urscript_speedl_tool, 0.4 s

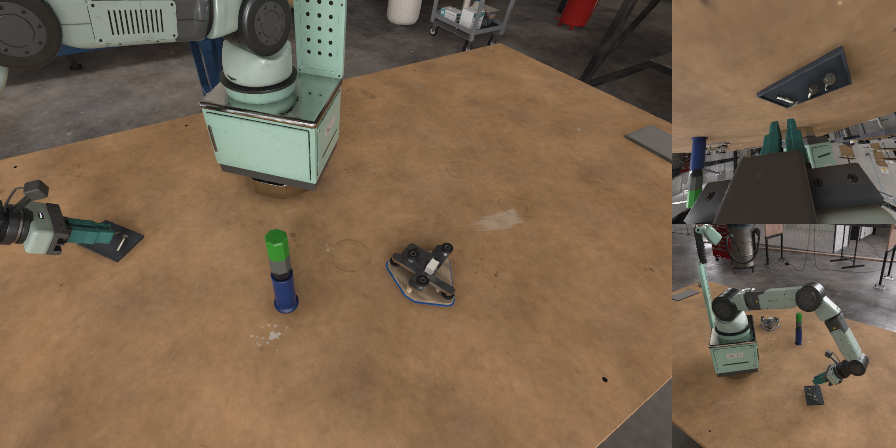R -458 543 449, 58 68 45, -62 0 79, 11. Camera 605, 2 75 67, 100 -3 0

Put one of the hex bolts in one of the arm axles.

speedl(in_tool([0.010, 0.098, 0.039, 0.03, -0.11, 0.03]), a=5)
rq_move(225)
